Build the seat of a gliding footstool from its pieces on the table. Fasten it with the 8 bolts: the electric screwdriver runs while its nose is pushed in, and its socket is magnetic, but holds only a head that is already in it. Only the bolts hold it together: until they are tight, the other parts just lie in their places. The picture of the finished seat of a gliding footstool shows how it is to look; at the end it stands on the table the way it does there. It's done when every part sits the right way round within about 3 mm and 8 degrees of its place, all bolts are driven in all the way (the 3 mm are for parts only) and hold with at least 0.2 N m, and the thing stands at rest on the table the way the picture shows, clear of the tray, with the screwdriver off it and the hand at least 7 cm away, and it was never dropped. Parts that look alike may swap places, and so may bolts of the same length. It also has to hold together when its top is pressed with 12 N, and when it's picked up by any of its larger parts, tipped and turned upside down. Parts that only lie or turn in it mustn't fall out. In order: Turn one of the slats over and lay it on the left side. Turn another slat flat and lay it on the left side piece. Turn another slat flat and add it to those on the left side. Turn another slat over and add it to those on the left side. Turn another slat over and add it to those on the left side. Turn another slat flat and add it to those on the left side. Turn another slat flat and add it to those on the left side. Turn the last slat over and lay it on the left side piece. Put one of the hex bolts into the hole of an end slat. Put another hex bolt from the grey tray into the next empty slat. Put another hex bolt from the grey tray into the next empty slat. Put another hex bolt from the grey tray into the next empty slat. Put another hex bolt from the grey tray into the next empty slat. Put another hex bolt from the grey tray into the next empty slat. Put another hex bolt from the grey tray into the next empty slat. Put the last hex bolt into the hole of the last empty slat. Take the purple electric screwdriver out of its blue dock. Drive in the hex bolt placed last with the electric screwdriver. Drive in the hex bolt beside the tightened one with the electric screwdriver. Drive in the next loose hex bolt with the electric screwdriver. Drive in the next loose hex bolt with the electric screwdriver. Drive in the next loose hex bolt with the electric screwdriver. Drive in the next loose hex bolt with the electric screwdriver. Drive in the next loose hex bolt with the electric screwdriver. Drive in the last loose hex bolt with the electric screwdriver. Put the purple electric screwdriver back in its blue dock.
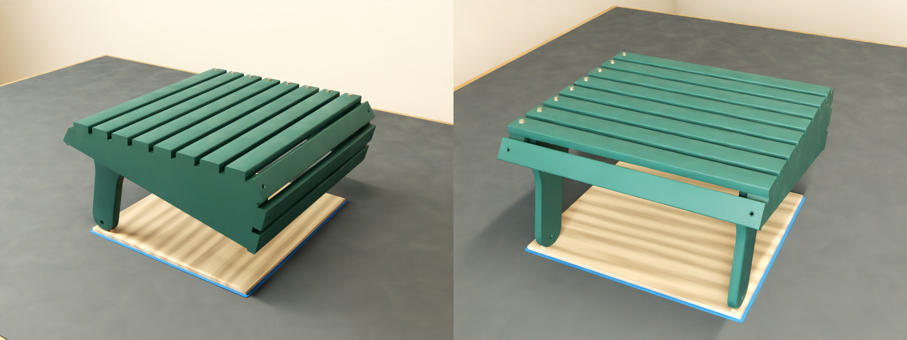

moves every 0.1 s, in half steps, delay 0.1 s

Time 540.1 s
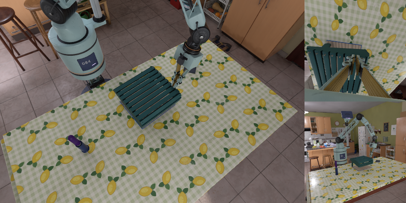C560 R539708406474595481562501422006e498533444

R506506505484500516500
R506506505486500517500
R506504505488500515500
R504504502491498509500
R502502500493500505500
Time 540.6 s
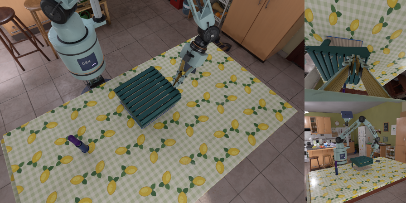C560 R540710407461587471561501421006e505541449

hold
hold
hold
hold
hold
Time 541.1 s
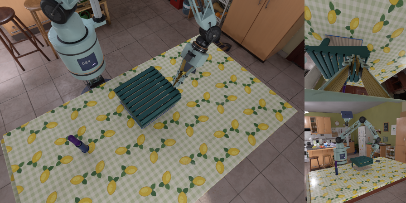C560 R540710407459585469561501421006e507543451

R500502500
R500504500500498500514
hold
R500502500500500500500
hold
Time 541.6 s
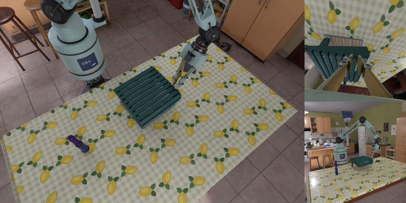C560 R540711407459585468562501421020e507543451

hold
hold
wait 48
R502496504
R505488511
R512484523504494500500
